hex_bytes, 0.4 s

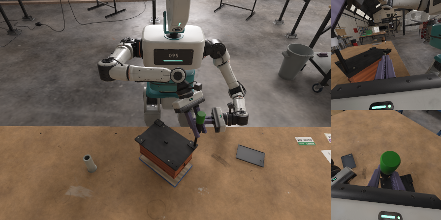R 162 697 536, 38 75 -54, -82 0 -58, 30. L 141 796 683, -99 10 -1, -1 0 100, 2. Base. Camera 1767, 1 72 69, 100 -2 0

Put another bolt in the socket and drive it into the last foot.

7F6802811800800800FF0800800800800800800FFF800800800
